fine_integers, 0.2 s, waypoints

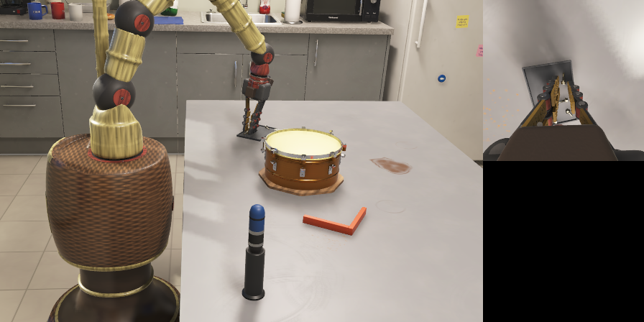R 476 282 26, -13 6 -99, -77 62 14, 17. Base. Camera 264 -1623 694, 9 92 -39, 100 -8 3
47611,28191,2645,13230,-27448,-1655,1695,0,0,0

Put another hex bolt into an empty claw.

47584,28126,2683,13229,-27466,-1662,1699,3,4,0
